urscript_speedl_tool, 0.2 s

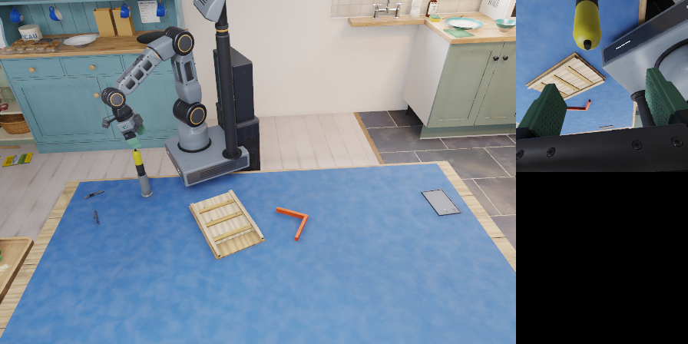R -493 800 1272, 29 96 3, -4 -2 100, 90. Base. Camera 1085, -2 61 79, 100 3 0

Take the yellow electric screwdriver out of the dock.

speedl(in_tool([0.002, -0.009, 0.023, 0.00, 0.00, -0.07]), a=5)
rq_move(11)
set_base([0.000, 0.000, 0.00])
